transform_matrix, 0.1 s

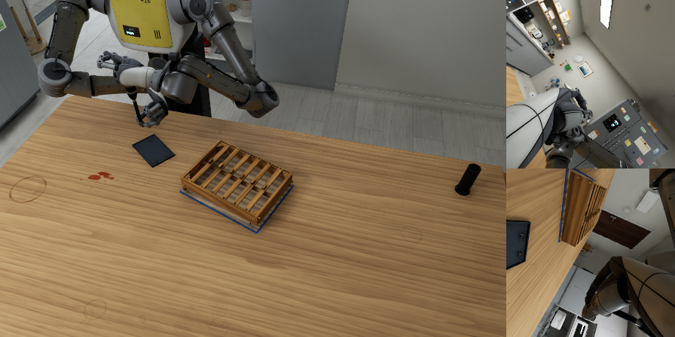R 498 142 935, 90 -36 -23, 38 92 4, 0, tips 19 45 123, 20 56 124, 7 49 68, -11 47 60. L 453 91 1169, -64 -75 16, -77 63 -11, 0, tips 25 -82 120, 25 -85 102, 5 -35 63, -13 -33 58. Base. Camera 1395 764 1816, -66 -18 -73, -25 97 -1
right matrix: -0.196 0.379 0.904 0.498 0.120 0.925 -0.361 0.142 -0.973 0.038 -0.227 0.935; gripper: 0.000; thumb: 0.019 0.045 0.123; index: 0.020 0.056 0.124; middle: 0.007 0.049 0.068; ring: -0.011 0.047 0.060
left matrix: 0.023 -0.768 -0.640 0.453 0.192 0.632 -0.751 0.091 0.981 -0.105 0.162 1.169; gripper: 0.000; thumb: 0.025 -0.082 0.120; index: 0.025 -0.085 0.102; middle: 0.005 -0.035 0.063; ring: -0.013 -0.033 0.058
base: 0.000 0.000 0.000

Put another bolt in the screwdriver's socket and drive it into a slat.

right matrix: -0.201 0.397 0.896 0.498 0.125 0.917 -0.379 0.143 -0.972 0.036 -0.234 0.939; thumb: 0.020 0.052 0.120; index: 0.021 0.051 0.121; middle: 0.007 0.048 0.068
left matrix: 0.019 -0.768 -0.640 0.453 0.187 0.632 -0.752 0.091 0.982 -0.105 0.156 1.169; thumb: 0.028 -0.095 0.110; index: 0.025 -0.079 0.101; middle: 0.005 -0.039 0.060; ring: -0.012 -0.035 0.055
